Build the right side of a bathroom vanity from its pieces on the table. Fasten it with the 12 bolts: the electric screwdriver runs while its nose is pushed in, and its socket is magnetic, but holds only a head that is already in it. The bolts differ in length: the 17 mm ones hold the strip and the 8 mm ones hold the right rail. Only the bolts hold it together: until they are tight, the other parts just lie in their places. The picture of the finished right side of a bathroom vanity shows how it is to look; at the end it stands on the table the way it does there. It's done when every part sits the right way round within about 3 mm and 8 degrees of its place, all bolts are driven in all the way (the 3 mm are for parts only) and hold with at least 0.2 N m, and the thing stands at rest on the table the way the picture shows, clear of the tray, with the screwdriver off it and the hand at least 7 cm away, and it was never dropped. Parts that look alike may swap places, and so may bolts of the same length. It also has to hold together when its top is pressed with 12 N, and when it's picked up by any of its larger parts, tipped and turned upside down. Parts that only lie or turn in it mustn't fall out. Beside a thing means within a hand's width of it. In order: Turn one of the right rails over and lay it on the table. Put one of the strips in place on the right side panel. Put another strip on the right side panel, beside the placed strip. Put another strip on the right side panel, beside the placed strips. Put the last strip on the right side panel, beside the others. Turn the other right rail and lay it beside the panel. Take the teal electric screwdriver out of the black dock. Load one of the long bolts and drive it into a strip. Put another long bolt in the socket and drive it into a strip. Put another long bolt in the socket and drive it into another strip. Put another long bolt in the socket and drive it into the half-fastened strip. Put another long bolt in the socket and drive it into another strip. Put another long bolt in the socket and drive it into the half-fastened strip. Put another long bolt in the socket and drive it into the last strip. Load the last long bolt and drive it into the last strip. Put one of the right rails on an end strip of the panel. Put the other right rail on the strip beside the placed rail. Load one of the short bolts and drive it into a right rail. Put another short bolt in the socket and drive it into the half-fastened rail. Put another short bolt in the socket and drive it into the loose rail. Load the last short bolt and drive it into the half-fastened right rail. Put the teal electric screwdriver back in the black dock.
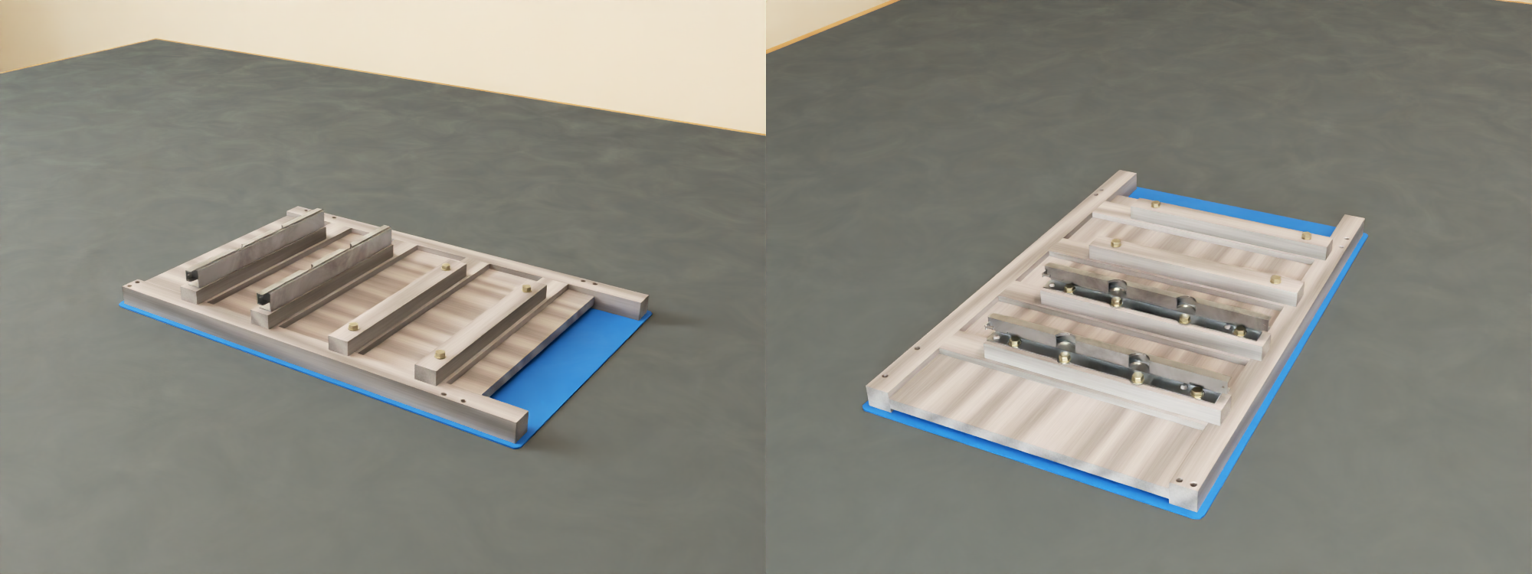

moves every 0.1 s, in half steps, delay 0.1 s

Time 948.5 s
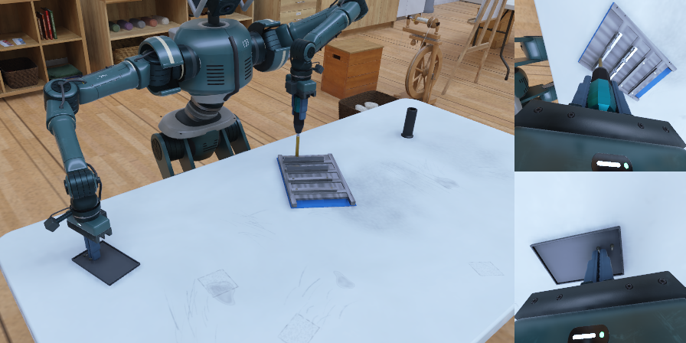C530 R400704484500600500418500557002e371623548 L535658609501600500548499412033e580582666

R504460502499498498500 L500510500
R510450508501494497500 L500510500
R524456516503486493500 L498508501
R536470525505476490500
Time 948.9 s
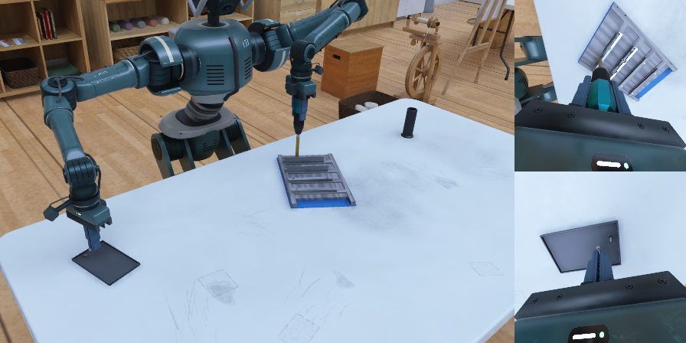C530 R402696485502600500416501554002e369621550 L535659609501600500548499412033e581582666

R545480531506470487500
R547486535507468484500 L499506498
R547488535506466482500
R547490535503466482500
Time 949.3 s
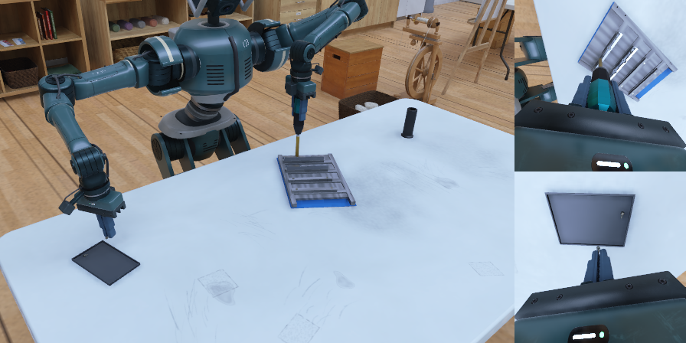C530 R411692492511599506407508535002e367620551 L535659609501600500548499412033e581582666

R548492537503466482500
R549492538503466482500 L500506500
R548492537500468481500
R548490537500468481500 L500508500
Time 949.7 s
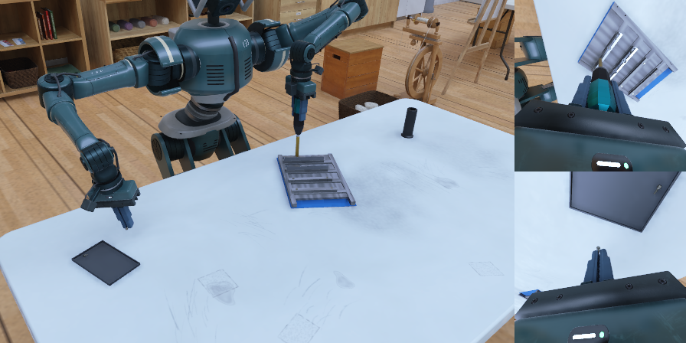C530 R421690500522597511403521510002e366620553 L535659609501600500548499412033e581582666

R548488534499468479500
R548488534499468479500
R547490535498468480500
R547492535497468479500 L499508498
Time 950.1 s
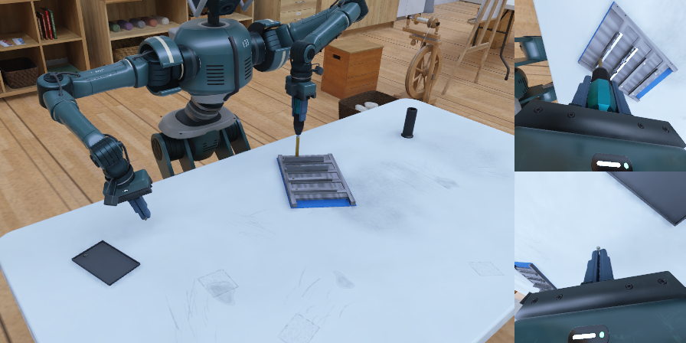C530 R431687508532593517407535487002e365620553 L535660609501600500548499412033e581582666

R545492536497470479500
R548494537495470477500
R549494538494470478500
R549492536493470476500
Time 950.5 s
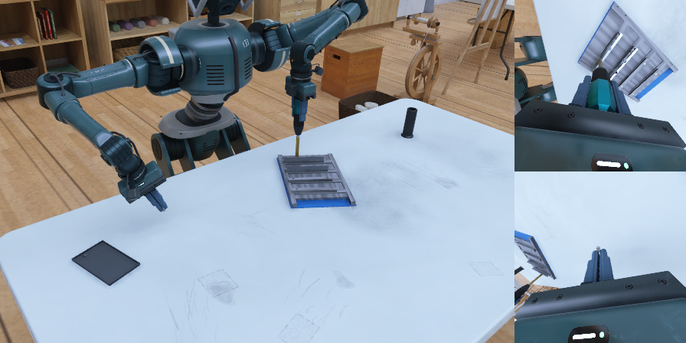C530 R442686517543587523421549463002e365620553 L535660609501600500548499412033e581582665

R548492534493472476500 L500508500
R548494534493472476500
R548494534491472477500
R548494534490472476500
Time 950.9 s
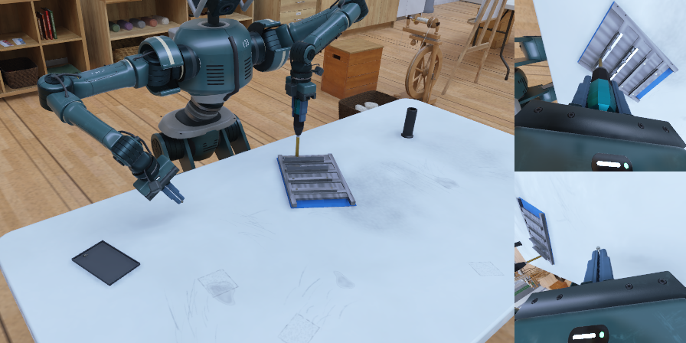C530 R452684523551581527438557447002e366620553 L535660609501600500548499412033e581582665

R547494535489474474500
R547496535489474474500
R548496537489476474500
R549496536487476475500
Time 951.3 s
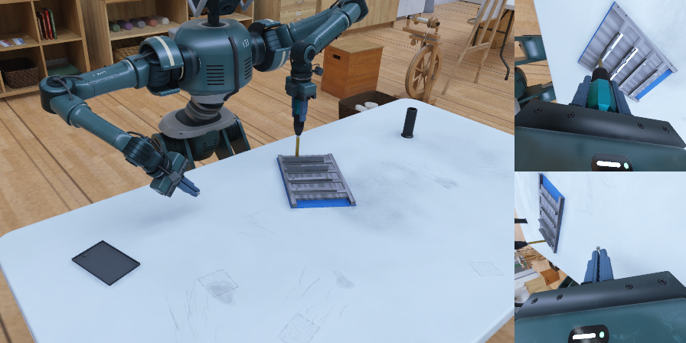C530 R463683532561572533464562430002e368622551 L535660609501600500548499412033e581582666

R549496536486476473500
R551496535486478473500
R548498534486478473500e517504485 L499502498498496501500
R547496532483480473500 L499500498498492501500
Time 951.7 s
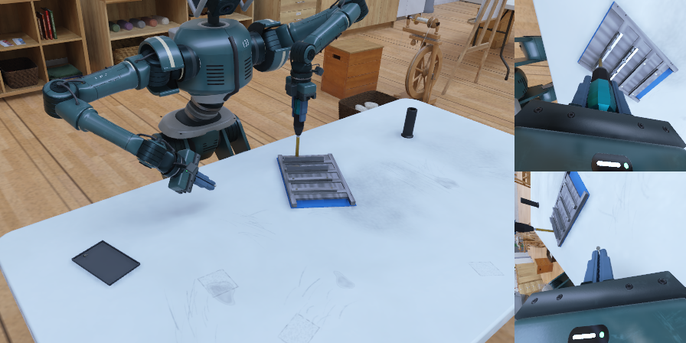C530 R472682538567564536486559421002e370623548 L535660609501600500548499412033e581582666

R546496533483480473500 L499498498
R546498538483480473500
R547498535483482473500 L499500498
R547498535482482471500e522514482
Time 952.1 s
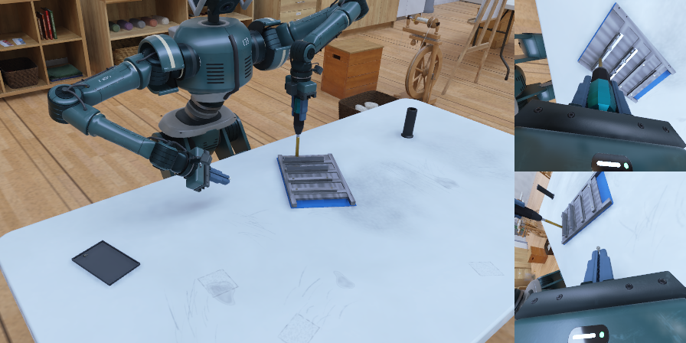C530 R482682546574555539510549414002e374625545 L535659609501600500551499414033e581581665

R547498535482482471500 Le499504505
R547498535482484471500 L500500500
R544500539482486471500
R544502539480486470500
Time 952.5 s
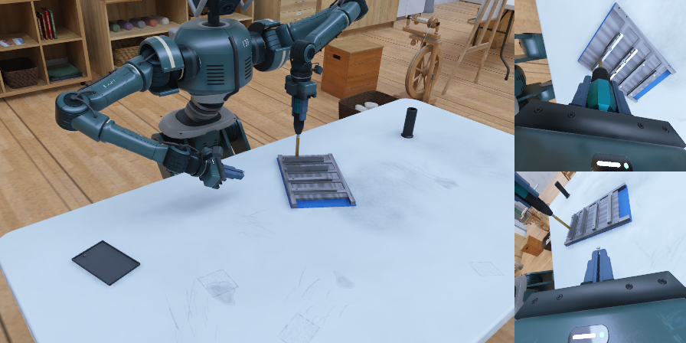C530 R492682553579544543530534411002e380629542 L535659609501600500551499414033e580581666

R545502536480488470500
R544502534480488470500
R539502530482490474500
R534502526484492477500
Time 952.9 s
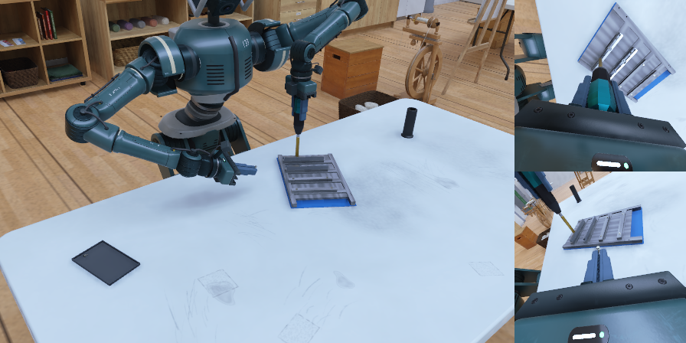C530 R503682562584531545544510411002e386639540 L535659609501600499551499414033e580581666

R526502519487494482500
R518500515492496486500
R511500507496498493500
R507500503498500497500
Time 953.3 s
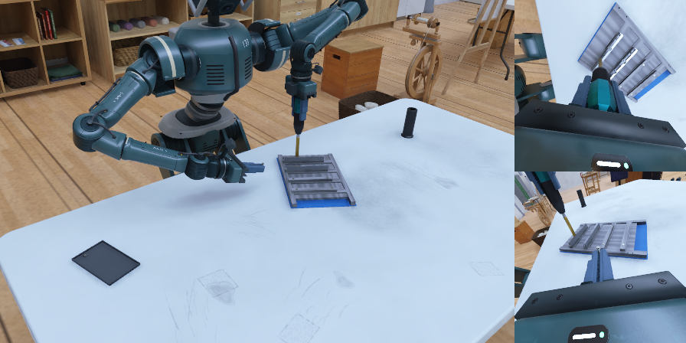C530 R507682565585526546547500412002e389643540 L535659609501600500551499414033e580581666

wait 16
L499500498
L499498498
L499494498
L500492500
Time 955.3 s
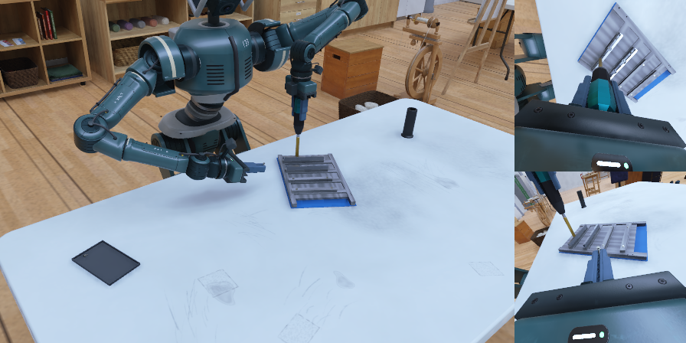C530 R508682565585525545547499412002e389644540 L535659609501600500551499414033e580581666

L500488500
L500486500
hold
L499496498
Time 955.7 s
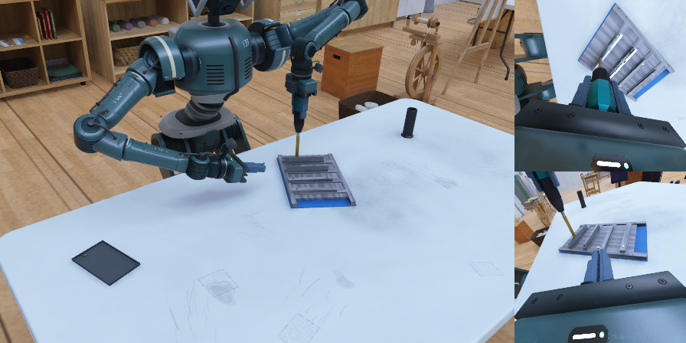C530 R508682565585525545547499412002e389644540 L535657609501600499551499414033e580581667

hold
hold
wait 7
L500496500
L500486500
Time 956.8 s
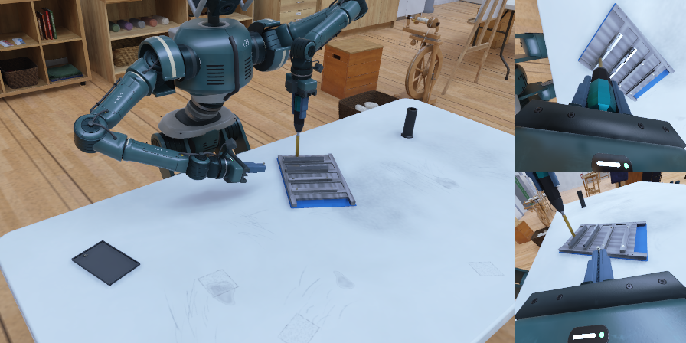C530 R508682565585525545547499412002e389644540 L535657609501600499551499414033e580581667

L499476498
L496468493
L491462485
L477458462
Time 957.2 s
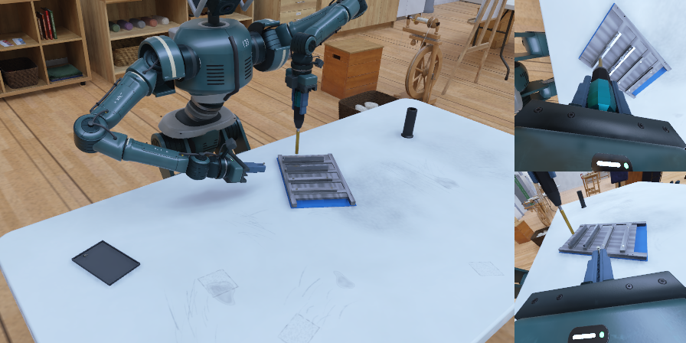C530 R508682565585525545547499412002e389644540 L535652608501600499551499414033e580580668

L465460442500498500500e467468441
L456462426
L452460421
L449462419
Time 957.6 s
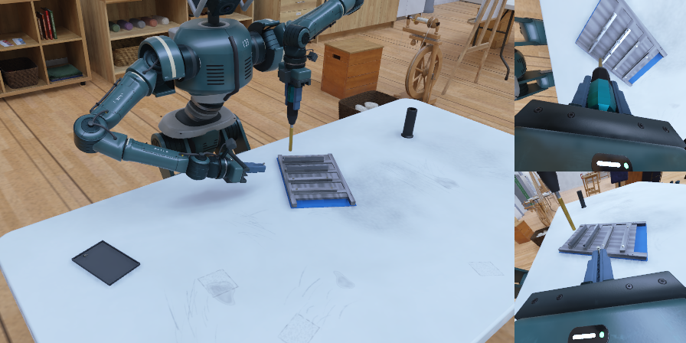C530 R508682565585525545547499412002e389644540 L527644595501600499552499415033e574574657

L448464417e446484423
L447468415
L449470419
L454476427
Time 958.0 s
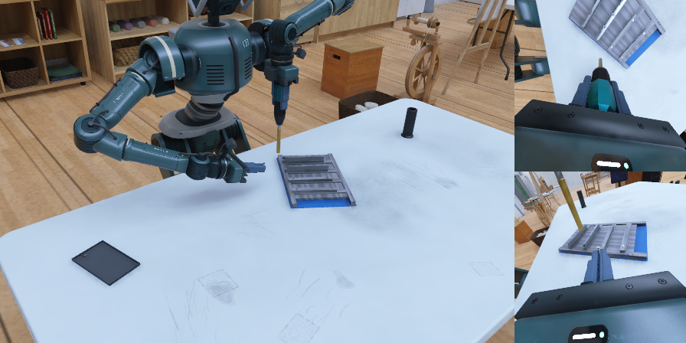C530 R508682565585525545547499412002e389644540 L515636576500600499552499415033e560571636

L463482438
L475492459
L487502478e480502482
L496510489
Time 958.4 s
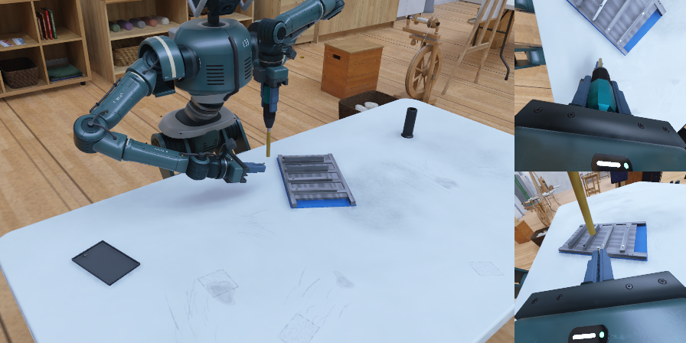C530 R508682565585525545547499412002e389644540 L509634566500600499552499415033e553572629

L500512496
L500508500
L498504501
hold
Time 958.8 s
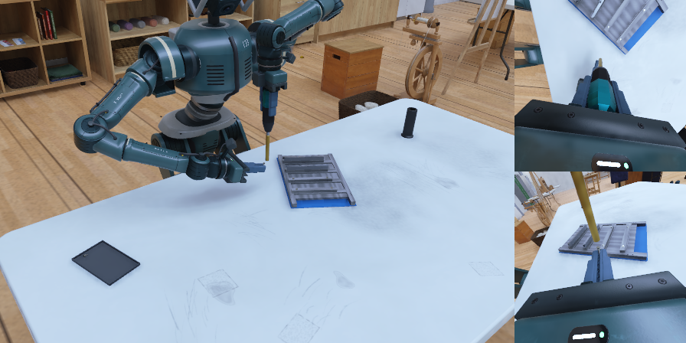C530 R508682565585525545547499412002e389644540 L508637565500600499552499415033e552573627

hold
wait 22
L496498498
L491498496
L490500495
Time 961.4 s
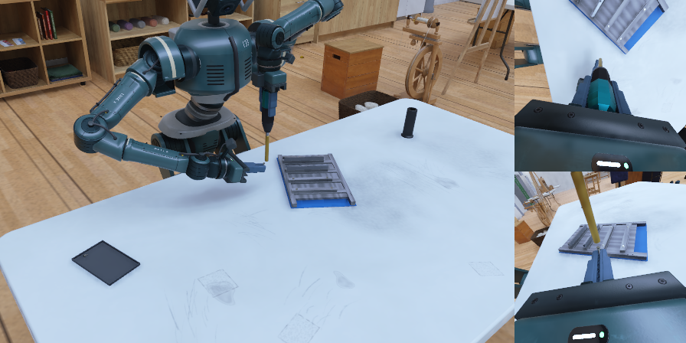C530 R508682565585525545547499412002e389644540 L508637565500600499552499415033e552573627

L491502494
L495504496
L497504499
L498504501
